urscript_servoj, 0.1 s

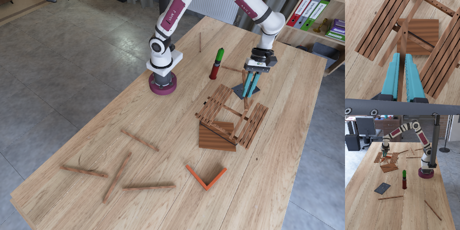R joints -14 23 96 -49 68 -103, 441 6 228, 21 -39 -90, -91 -42 -3, 10. Camera 410 -489 725, -28 41 -87, 82 57 0
servoj([-0.2524, 0.3954, 1.6781, -0.8530, 1.1948, -1.8034])
rq_move(223)

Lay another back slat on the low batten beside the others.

servoj([-0.1613, 0.4001, 1.7083, -0.8975, 1.2440, -1.7014])
rq_move(232)
